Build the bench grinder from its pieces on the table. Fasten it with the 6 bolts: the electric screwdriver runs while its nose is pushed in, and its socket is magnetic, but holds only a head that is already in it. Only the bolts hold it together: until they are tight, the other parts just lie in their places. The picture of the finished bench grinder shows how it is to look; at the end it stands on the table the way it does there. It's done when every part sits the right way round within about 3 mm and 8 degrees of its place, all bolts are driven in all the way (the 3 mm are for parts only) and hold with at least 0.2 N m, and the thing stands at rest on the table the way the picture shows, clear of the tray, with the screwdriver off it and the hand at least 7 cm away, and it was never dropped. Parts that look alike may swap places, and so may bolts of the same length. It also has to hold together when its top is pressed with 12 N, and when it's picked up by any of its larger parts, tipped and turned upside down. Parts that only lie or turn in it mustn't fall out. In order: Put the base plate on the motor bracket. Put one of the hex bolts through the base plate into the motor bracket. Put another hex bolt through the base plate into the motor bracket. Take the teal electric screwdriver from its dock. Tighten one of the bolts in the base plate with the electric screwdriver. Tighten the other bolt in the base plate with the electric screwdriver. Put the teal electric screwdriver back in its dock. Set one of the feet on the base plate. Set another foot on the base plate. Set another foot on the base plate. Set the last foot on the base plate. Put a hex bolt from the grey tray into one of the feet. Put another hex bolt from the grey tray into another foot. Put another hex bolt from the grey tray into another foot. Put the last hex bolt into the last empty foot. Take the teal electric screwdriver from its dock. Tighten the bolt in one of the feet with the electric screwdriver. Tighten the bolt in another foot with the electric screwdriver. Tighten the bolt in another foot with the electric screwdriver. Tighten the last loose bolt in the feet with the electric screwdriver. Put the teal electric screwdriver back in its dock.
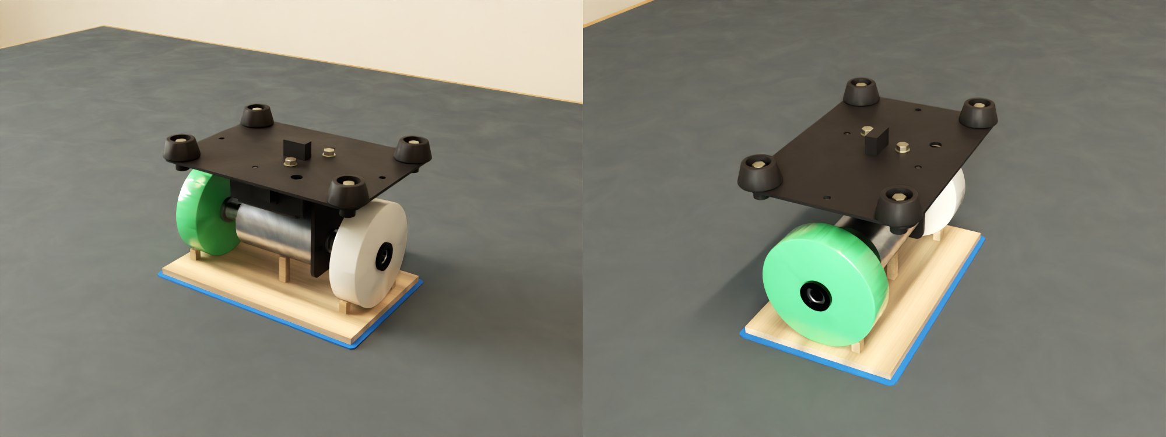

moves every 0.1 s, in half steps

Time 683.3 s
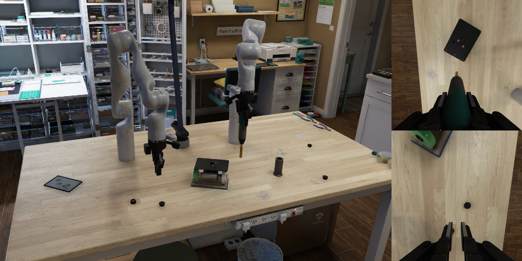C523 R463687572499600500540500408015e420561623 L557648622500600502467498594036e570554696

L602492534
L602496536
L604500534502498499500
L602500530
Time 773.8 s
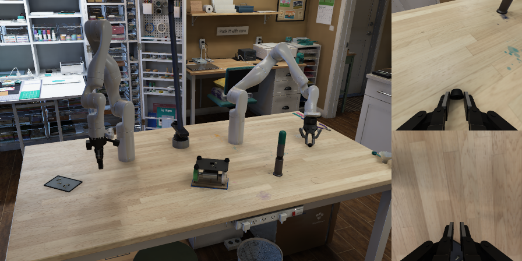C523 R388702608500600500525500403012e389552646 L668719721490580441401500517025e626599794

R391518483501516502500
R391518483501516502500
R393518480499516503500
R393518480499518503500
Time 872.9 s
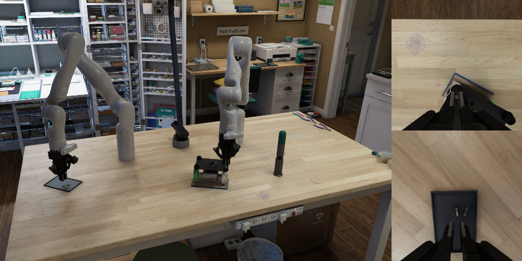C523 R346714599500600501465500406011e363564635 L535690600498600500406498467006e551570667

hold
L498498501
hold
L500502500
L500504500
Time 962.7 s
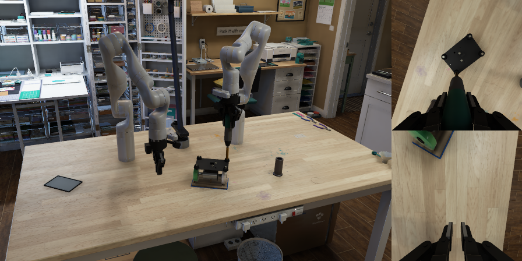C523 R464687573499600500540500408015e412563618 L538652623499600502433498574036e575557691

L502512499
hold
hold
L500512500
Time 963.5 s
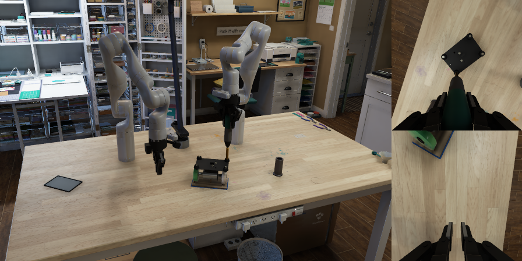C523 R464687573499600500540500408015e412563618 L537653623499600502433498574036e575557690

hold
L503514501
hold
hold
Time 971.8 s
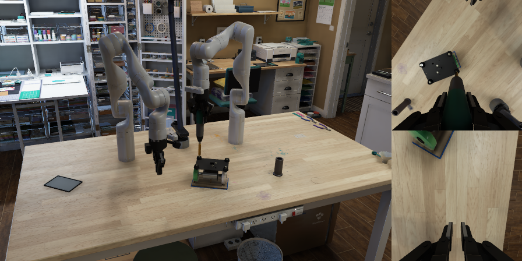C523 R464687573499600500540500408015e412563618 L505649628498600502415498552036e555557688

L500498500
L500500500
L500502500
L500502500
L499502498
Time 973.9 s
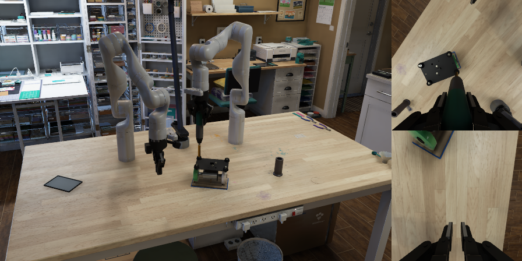C523 R464687573499600500540500408015e412563618 L504651627498600501415498552036e553557688

L502510499500500500500
hold
L500510500
hold
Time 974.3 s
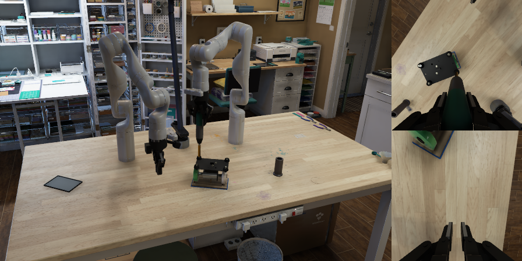C523 R464687573499600500540500408015e412563618 L504651627498600502415498552036e553557688

hold
L502510499
L502512499
hold
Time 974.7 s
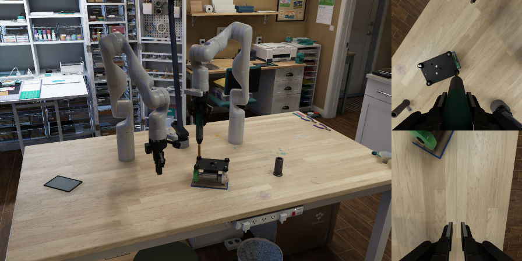C523 R464687573499600500540500408015e412563618 L504652627499600502415498552036e553557688

hold
hold
L502512499
hold
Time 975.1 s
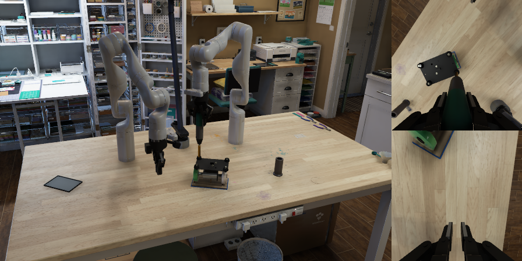C523 R464687573499600500540500408015e412563618 L504652627498600502415498552036e553557688

L502512499
hold
L502512499
hold
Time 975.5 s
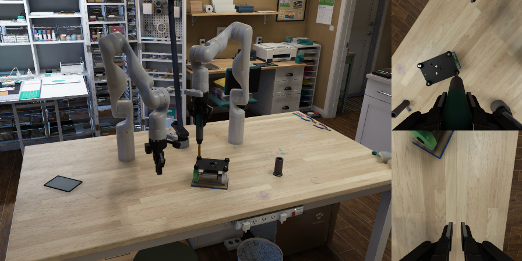C523 R464687573499600500540500408015e412563618 L504652627498600502415498552036e553557688

L500514500
hold
hold
L502514499
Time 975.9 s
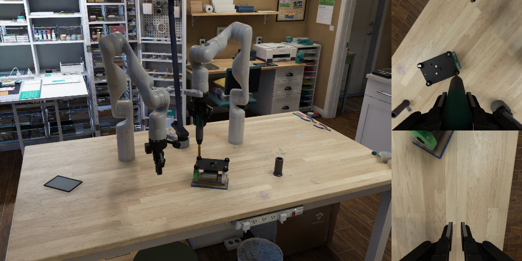C523 R464687573499600500540500408015e412563618 L504653627499600502415498552036e552557688

hold
hold
hold
hold
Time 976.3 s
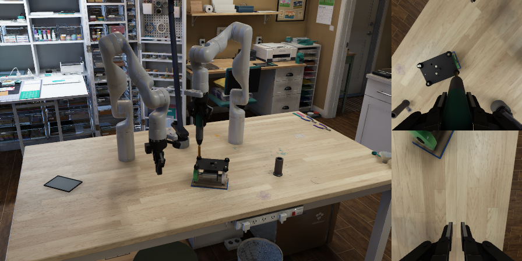C523 R464687573499600500540500408015e412563618 L504653627499600502415498552036e553557688

hold
hold
hold
hold
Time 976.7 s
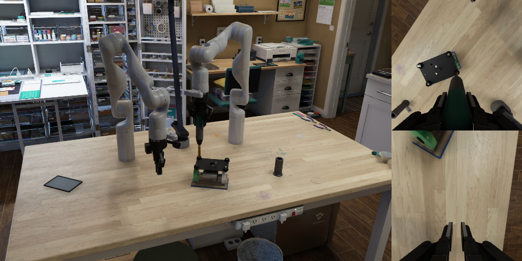C523 R464687573499600500540500408015e412563618 L504653627499600502415498552036e553557688

hold
hold
hold
hold
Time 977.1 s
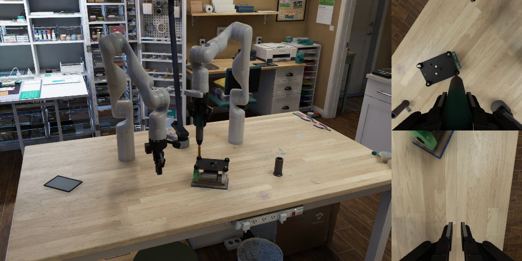C523 R464687573499600500540500408015e412563618 L504653627498600502415498552036e553557688

hold
hold
hold
L500510500
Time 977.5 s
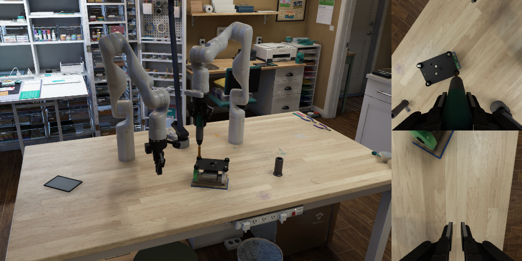C523 R464687573499600500540500408015e412563618 L504653627498600502414497552036e553557688

hold
Le485496511
hold
hold
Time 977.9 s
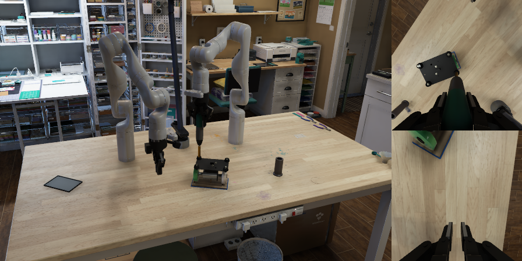C523 R464687573499600500540500408015e412563618 L504653627498600502415497552036e551557689

hold
hold
L503504501
L503494503
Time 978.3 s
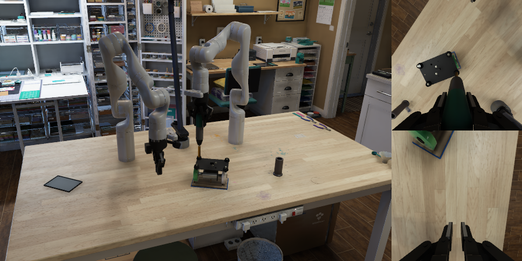C523 R464687573499600500540500408015e412563618 L504653627498600502415498552036e551557689

L503480501
L503468497500502500500
L501466477499508498500
L494482449500516500500
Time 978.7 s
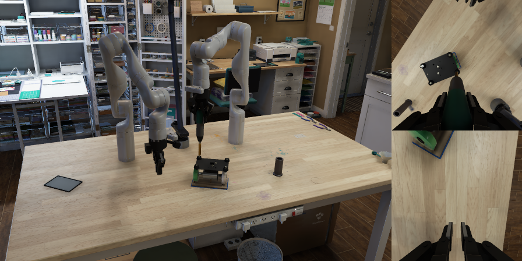C523 R464687573499600500540500408015e412563618 L504648626498600500416498554036e551556690

L491500434502520499500
L492500429500520500500
L492498442498518501500
L495500458500514500500
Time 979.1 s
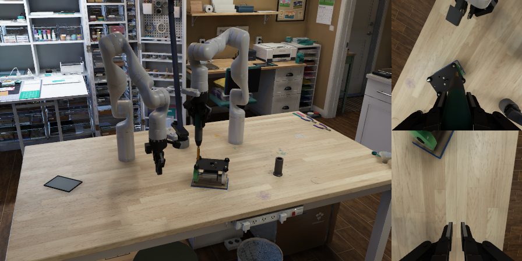C523 R464687573499600500540500408015e412563618 L503648612499600502425498566036e548563677

L496498476500508500500
hold
hold
hold
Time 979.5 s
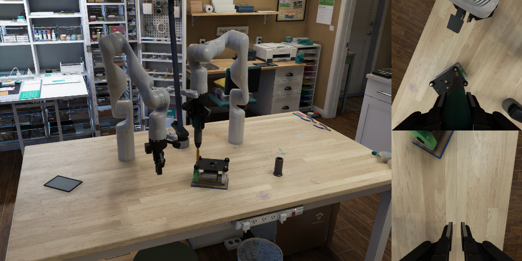C523 R464687573499600500540500408015e412563618 L502648609499600502427498568036e547565674

hold
L502498499
hold
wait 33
L496498495
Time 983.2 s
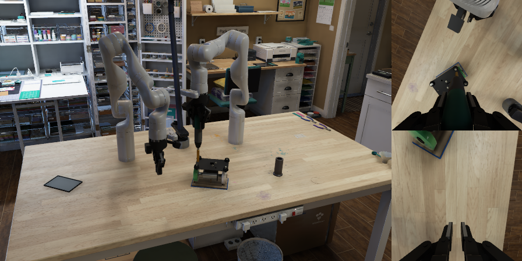C523 R464687573499600500540500408015e412563618 L503648609499600502427498568036e547565674

L494500487
L493502485
L494502487
L496500493
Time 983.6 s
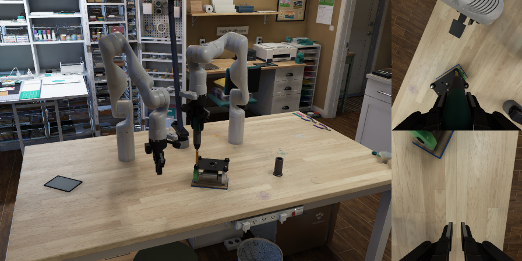C523 R464687573499600500540500408015e412563618 L502649607499600502427498568036e546567672

hold
L499500498
L500500500
L500502500
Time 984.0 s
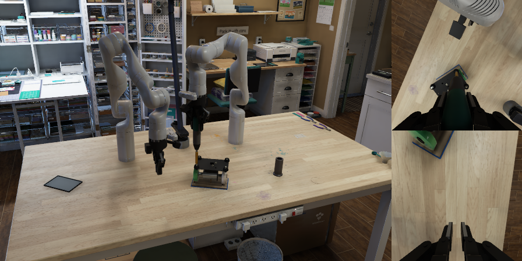C523 R464687573499600500540500408015e412563618 L501649606499600502427498568036e546568671

L500502500
L500502500
L500502500
L499500498
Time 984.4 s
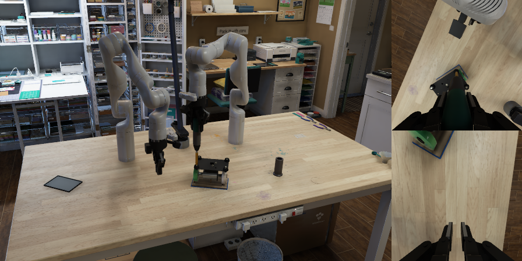C523 R464687573499600500540500408015e412563618 L501650606499600502427498568036e546568671

L499500496
hold
hold
hold
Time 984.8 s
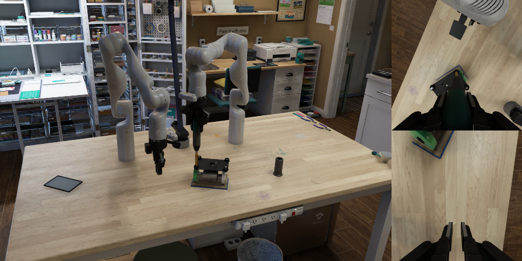C523 R464687573499600500540500408015e412563618 L501651606499600502427498568036e545568671

hold
Le494496506
hold
hold
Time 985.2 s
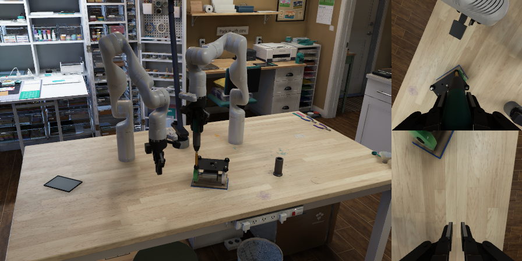C523 R464687573499600500540500408015e412563618 L501651606499600502427498568036e545568671

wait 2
L500502500
L500506500
L500508500
L500510500
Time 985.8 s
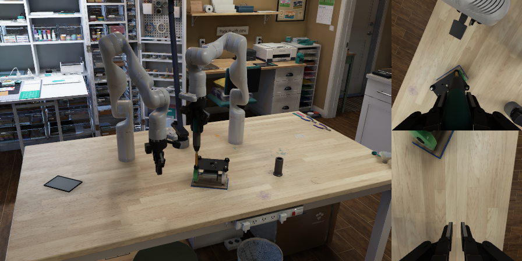C523 R464687573499600500540500408015e412563618 L501651606499600502427498568036e545568672

L500512500
hold
L500510500
L500510500
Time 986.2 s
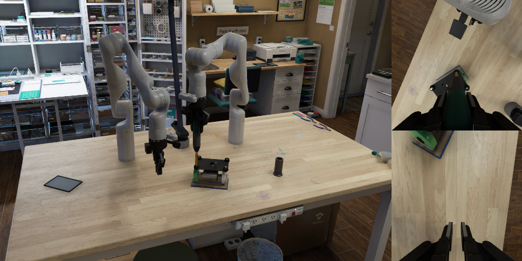C523 R464687573499600500540500408015e412563618 L501651606499600502427498568036e545568671

L500512500
hold
hold
L500512500
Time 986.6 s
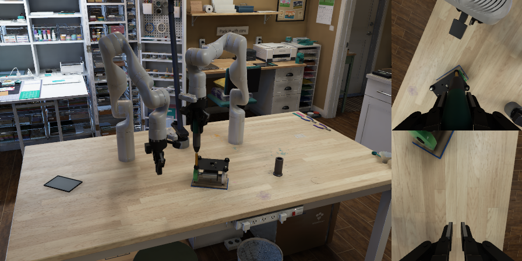C523 R464687573499600500540500408015e412563618 L501652606499600502427498568036e545568671

hold
L500512500
L500512500
hold
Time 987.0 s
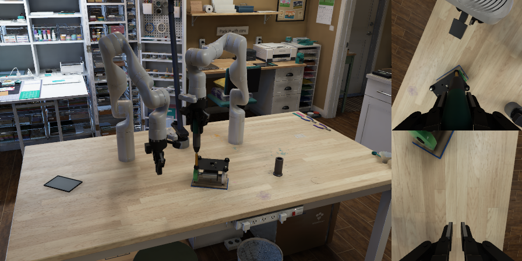C523 R464687573499600500540500408015e412563618 L501652606499600502427498568036e544568671

L500512500
L500514500
hold
hold
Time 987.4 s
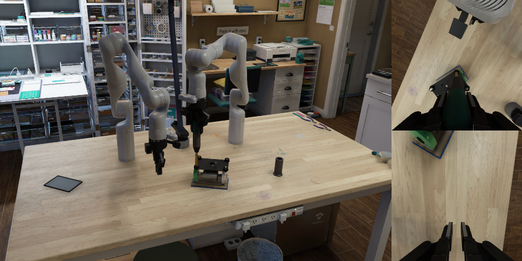C523 R464687573499600500540500408015e412563618 L501652606499600502427498568036e544568671

L501514502
hold
hold
L500514500
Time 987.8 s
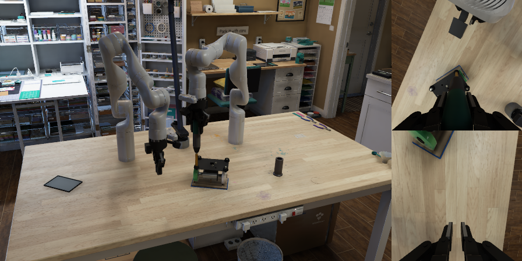C523 R464687573499600500540500408015e412563618 L501652606499600501427498568036e545568672

hold
hold
L500514500
hold
